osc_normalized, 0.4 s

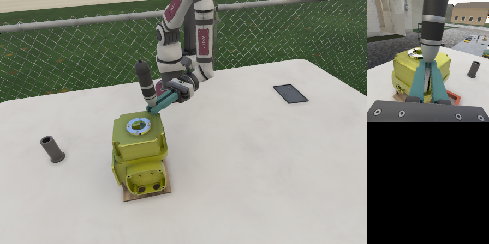R 384 -119 206, 57 -81 -8, -82 -57 -3, 10. Camera 866 -125 561, -74 15 -65, 22 97 -4

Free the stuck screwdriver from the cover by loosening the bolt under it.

[0.000, -0.002, 0.000, -0.002, 0.003, 0.004, 0.42]
